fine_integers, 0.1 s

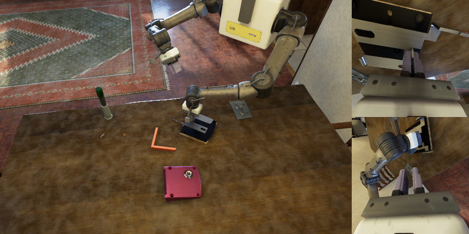R 514 -150 311, 14 63 -76, 0 -77 -64, 14. L 564 -15 78, 1 0 -100, 16 -99 0, 3. Base. Camera 1281 415 1095, -51 -38 -77, -59 81 -1
51402,-15006,31098,-24448,630,-1766,1393,56429,-1452,7773,31277,2469,139,315,0,0,0

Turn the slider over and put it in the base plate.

51421,-14996,31083,-24442,626,-1767,1393,56430,-1463,7173,31363,2525,132,0,7,3,0
